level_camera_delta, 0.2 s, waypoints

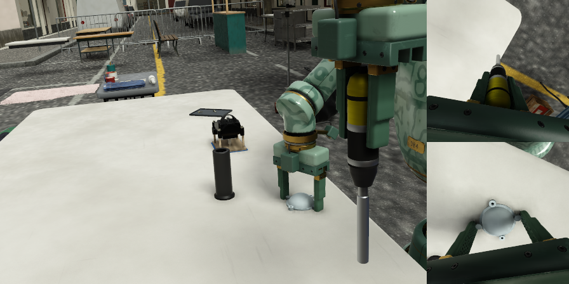R 156 416 849, 0 100 0, 66 0 -75, 80. L 143 137 427, 0 100 0, 40 0 -92, 31. Base. Camera 428, -2 31 95, 100 8 0

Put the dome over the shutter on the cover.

R500500500500500500494 L500499500500500500490 B500500500
